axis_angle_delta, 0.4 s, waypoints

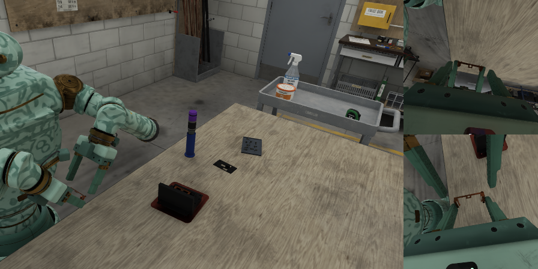R 440 -13 189, 0 58 -82, 100 1 1, 64. L 441 25 218, 0 -59 -81, 100 1 -1, 80. Base. Camera 1038 -373 784, -43 75 -50, 84 54 9

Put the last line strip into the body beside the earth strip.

right position: 0.0 0.0 0.0; gripper: 6.0
left position: 0.0 -1.0 -1.5; rotation: -0.76 -0.65 0.06 0.4
